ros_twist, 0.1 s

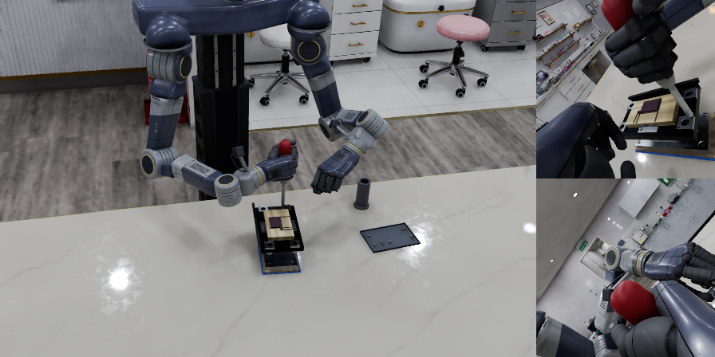R 294 67 253, -78 62 8, 63 77 9, 0, tips 36 62 103, 20 35 71, 6 36 68, -9 32 63, -22 31 60. L 416 116 152, 11 -27 -96, -36 89 -29, 6, tips 17 -32 107, 18 -62 108, 6 -44 74, -10 -40 66, -21 -39 59. Base. Camera 1620 -558 1149, -76 32 -57, 38 93 2

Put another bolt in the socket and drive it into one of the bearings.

right_twist: {linear: {x: -0.001, y: 0.003, z: -0.005}, angular: {x: 0.00, y: 0.00, z: 0.00}}
right_gripper: {position: 0.000}
right_thumb: {thumb_x: 0.000, thumb_y: 0.000, thumb_z: 0.000}
right_index: {index_x: 0.000, index_y: 0.000, index_z: 0.000}
right_middle: {middle_x: 0.000, middle_y: 0.000, middle_z: 0.000}
right_ring: {ring_x: 0.000, ring_y: 0.000, ring_z: 0.000}
right_little: {little_x: 0.000, little_y: 0.000, little_z: 0.000}
left_twist: {linear: {x: 0.000, y: 0.000, z: 0.000}, angular: {x: 0.00, y: 0.00, z: 0.00}}
left_gripper: {position: 0.005}
left_thumb: {thumb_x: 0.000, thumb_y: 0.000, thumb_z: 0.000}
left_index: {index_x: 0.000, index_y: 0.000, index_z: 0.000}
left_middle: {middle_x: 0.000, middle_y: 0.000, middle_z: 0.000}
left_ring: {ring_x: 0.000, ring_y: 0.000, ring_z: 0.000}
left_little: {little_x: 0.000, little_y: 0.000, little_z: 0.000}
cmd_vel: {linear: {x: 0.000, y: 0.000}, angular: {z: 0.00}}
